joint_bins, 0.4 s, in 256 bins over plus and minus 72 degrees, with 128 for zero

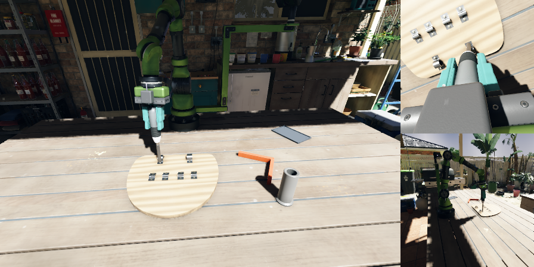R joints 9 4 -4 117 -16 58 -15, 352 -86 169, 15 -5 -99, -24 -97 1, 32. Camera 906 29 422, -88 5 -47, 7 100 -2

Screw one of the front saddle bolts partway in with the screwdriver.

128 128 128 129 128 127 128 1
